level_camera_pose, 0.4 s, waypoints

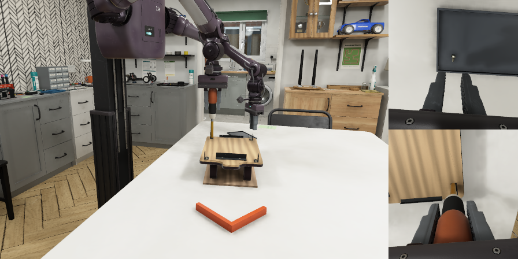R 72 182 1072, 0 100 -2, -99 0 13, 35. L 302 338 1381, 0 100 -1, -31 1 95, 20. Base. Camera 395, 0 25 97, 100 -1 0
R518545518500600498401500513035 L575584595500600499469501595020 B500500500

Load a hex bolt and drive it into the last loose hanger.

R518547518500600499401500513000 L576585595
